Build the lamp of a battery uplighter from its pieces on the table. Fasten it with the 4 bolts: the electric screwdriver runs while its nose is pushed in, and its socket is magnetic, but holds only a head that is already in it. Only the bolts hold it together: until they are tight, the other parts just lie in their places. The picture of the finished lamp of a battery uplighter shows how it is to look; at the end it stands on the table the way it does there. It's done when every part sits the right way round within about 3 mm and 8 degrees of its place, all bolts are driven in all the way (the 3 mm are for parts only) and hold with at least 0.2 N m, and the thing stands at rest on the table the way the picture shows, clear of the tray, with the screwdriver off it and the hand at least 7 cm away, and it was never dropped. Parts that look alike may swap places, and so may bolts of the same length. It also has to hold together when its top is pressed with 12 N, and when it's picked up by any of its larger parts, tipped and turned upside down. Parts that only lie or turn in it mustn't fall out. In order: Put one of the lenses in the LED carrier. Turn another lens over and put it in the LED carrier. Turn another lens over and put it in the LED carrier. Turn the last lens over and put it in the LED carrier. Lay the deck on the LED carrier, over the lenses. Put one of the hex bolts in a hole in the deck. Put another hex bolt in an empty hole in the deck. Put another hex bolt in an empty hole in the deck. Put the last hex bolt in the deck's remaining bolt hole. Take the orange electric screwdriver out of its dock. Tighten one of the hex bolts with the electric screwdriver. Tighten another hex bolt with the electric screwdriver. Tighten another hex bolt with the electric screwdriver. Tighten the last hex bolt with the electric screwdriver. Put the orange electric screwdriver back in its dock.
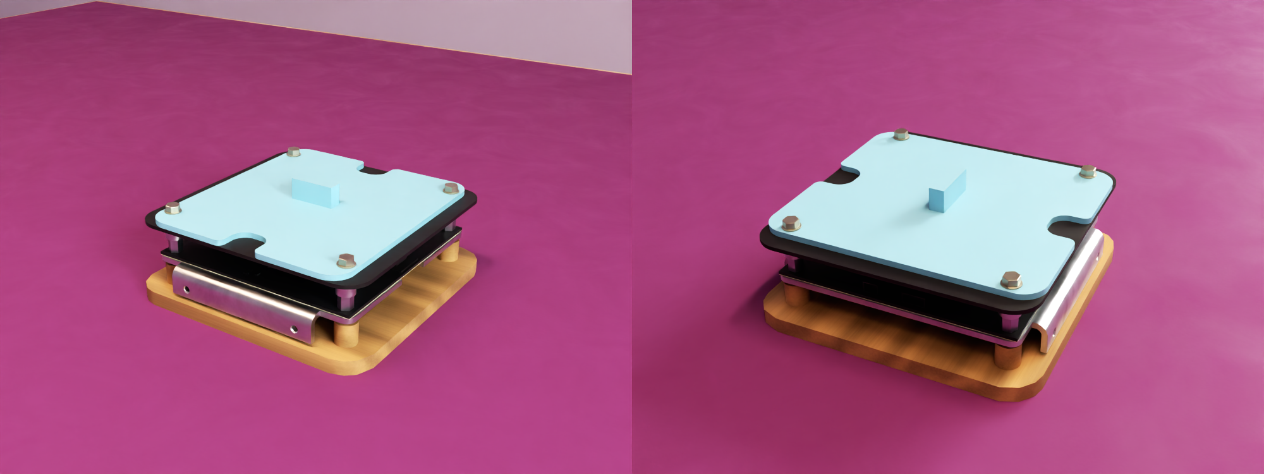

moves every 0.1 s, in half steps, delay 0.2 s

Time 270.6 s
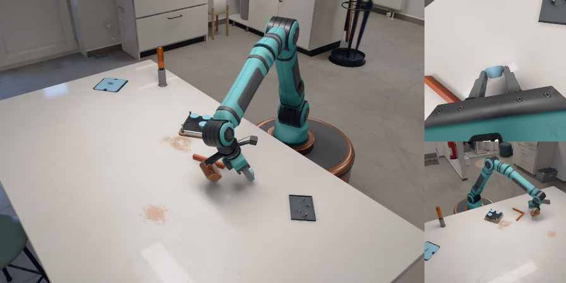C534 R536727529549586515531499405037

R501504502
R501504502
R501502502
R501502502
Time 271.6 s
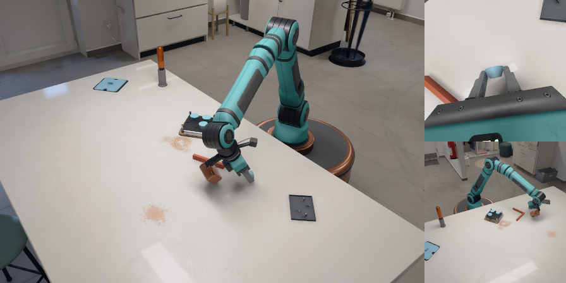C534 R536728529549586515530499405037

R500498503500500500509
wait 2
R501496502
hold
R498498501
R496498501
R492498499
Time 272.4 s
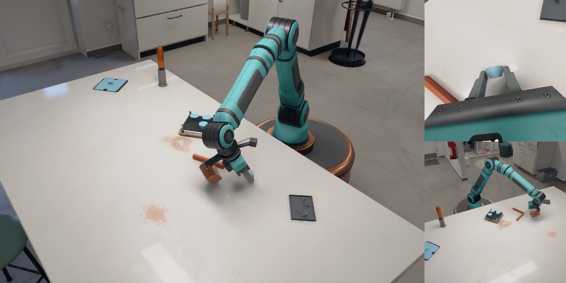C534 R536728529549586515531500405037

R492498499
R493498498
R494498500
R494498500
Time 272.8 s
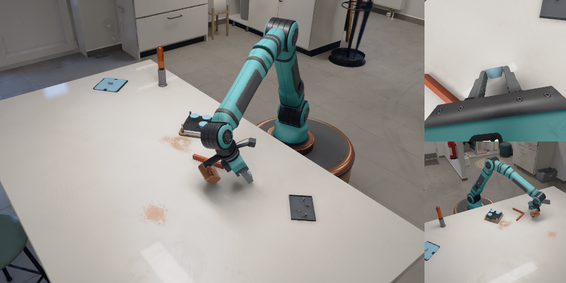C534 R535728528549586515530499405037

R494498500
hold
R498498501
hold
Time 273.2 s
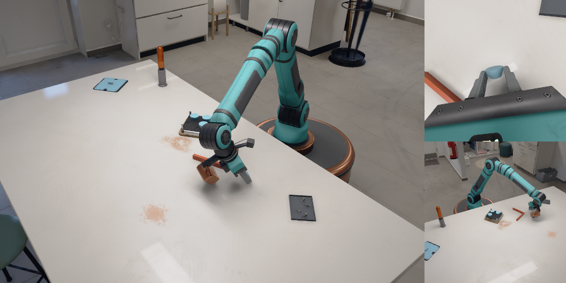C534 R533728528549586515530499405037

hold
hold
R501498502500500500519
hold
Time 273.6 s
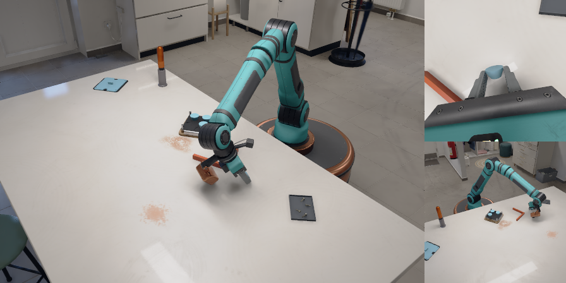C534 R533728528549586515530499405037

hold
hold
R503496503
R503492503
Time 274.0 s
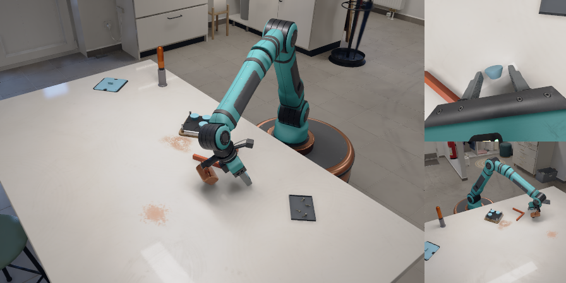C534 R533728528549586515530500405056

R501486502
R501478502
R500474503
R500476503
